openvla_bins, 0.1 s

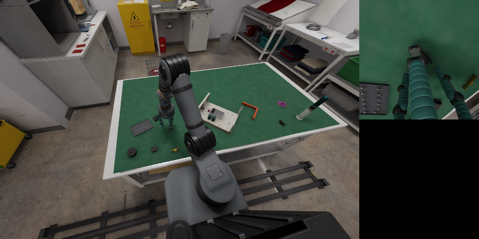R -82 43 875, 0 61 80, 100 3 -3, 72. Base. Camera 764, 0 -60 -80

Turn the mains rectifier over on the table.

128 129 130 128 128 128 143 128 128 128
